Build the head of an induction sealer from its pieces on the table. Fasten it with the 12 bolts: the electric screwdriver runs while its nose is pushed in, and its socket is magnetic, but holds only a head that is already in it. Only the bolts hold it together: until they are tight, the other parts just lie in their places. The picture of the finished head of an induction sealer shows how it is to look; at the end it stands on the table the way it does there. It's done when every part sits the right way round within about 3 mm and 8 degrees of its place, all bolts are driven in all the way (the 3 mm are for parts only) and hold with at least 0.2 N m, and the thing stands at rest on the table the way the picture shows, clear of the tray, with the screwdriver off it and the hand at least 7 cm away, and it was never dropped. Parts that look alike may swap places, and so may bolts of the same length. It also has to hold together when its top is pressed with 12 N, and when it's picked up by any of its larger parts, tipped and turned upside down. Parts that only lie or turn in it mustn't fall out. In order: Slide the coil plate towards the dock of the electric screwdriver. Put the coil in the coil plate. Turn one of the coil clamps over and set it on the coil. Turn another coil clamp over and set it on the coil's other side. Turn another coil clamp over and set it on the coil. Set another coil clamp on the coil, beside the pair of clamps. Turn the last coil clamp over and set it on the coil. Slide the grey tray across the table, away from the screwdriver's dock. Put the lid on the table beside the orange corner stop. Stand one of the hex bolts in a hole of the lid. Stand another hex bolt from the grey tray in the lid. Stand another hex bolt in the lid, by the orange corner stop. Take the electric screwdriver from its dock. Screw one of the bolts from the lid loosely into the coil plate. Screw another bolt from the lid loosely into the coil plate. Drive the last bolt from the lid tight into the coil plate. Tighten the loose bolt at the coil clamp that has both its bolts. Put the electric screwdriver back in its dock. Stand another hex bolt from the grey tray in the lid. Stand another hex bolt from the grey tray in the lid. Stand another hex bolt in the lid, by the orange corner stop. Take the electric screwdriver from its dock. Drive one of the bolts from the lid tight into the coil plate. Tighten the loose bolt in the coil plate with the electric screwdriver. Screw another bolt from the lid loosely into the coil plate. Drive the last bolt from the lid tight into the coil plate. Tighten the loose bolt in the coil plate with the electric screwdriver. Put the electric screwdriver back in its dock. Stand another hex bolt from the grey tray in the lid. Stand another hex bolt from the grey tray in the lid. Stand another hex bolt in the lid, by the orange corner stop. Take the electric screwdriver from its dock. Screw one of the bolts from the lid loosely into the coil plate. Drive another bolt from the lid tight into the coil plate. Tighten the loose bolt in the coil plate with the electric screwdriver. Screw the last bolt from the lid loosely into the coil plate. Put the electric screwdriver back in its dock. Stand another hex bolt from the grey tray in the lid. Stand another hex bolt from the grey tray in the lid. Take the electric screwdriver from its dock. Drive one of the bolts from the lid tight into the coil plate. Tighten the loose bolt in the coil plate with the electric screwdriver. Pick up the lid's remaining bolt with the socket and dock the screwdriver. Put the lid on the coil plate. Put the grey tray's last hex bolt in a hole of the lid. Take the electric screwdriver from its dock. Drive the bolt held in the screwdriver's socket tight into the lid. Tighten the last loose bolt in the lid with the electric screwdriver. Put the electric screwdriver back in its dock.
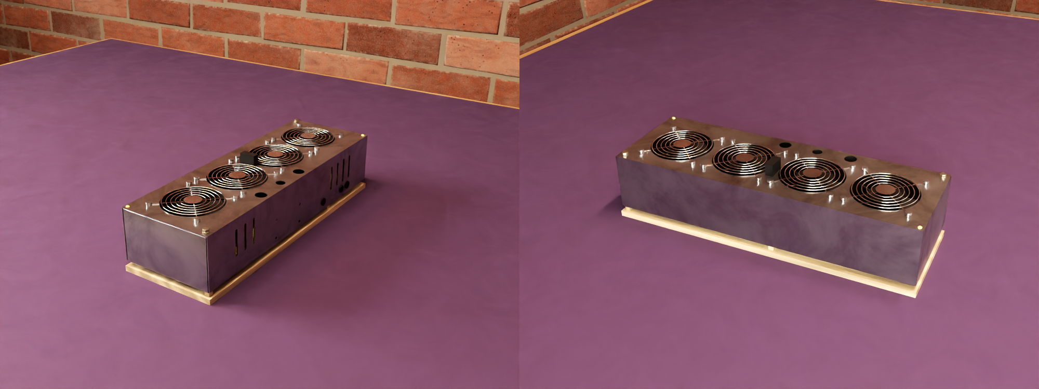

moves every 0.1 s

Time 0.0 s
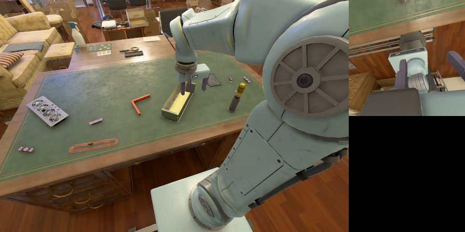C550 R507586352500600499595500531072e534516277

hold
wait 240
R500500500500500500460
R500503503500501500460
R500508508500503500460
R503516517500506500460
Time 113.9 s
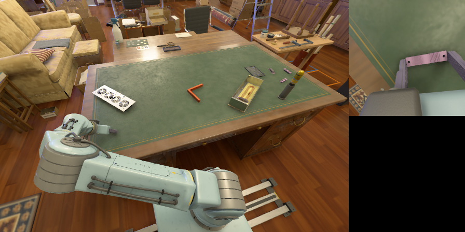C550 R399661362507587549599499488072e440577282

R500500500500500500500
hold
hold
hold
R500500500500500500490
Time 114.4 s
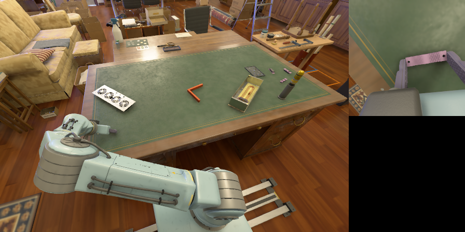C550 R399661362507587549599499488069e440577282

hold
hold
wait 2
R500500500499500500500
R500499501494502501500
R500497502488505502500
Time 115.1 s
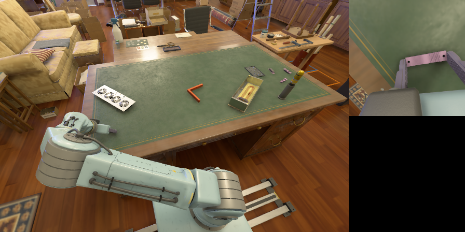C550 R399661362507590544599499486069e441576284

R501497503482506503500
R501497502478507504500
R501497503475509506500
R500498503472510507500
R501499503470510509500
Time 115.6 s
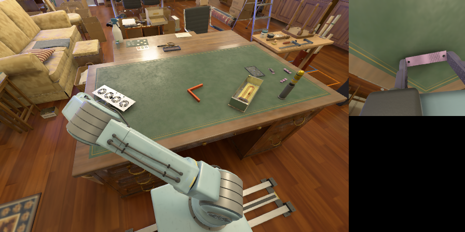C550 R399660363501600500595499470069e447573306

R501500503470510511500
R502499503470511513500
R502499504470511513500
R502500505472510514500
R502501504474510515500
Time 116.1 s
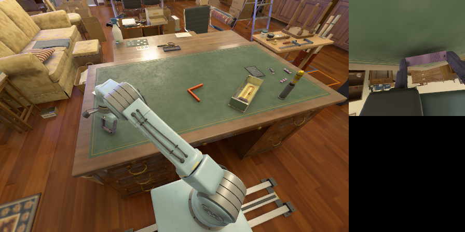C550 R399660365474583451588499452069e458578332

R502501502476509514500
R501502502479508513500
R501504502482507512500
R502504502487506510514
R501503501493503505500
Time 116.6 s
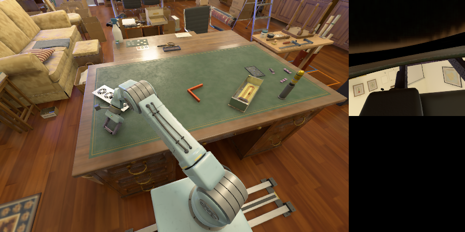C550 R400661366451556433580499441072e467586347

hold
hold
hold
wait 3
R501498501501500499500
R501495502503500498500
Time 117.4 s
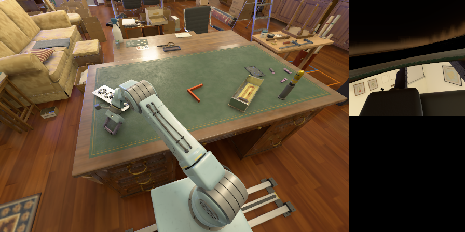C550 R400660367452557434581499441072e468587347

R501493501510500492500
R500493499520500485500
R498493498527500480500
R498493499529500478500e471474447
R499494498530500477500
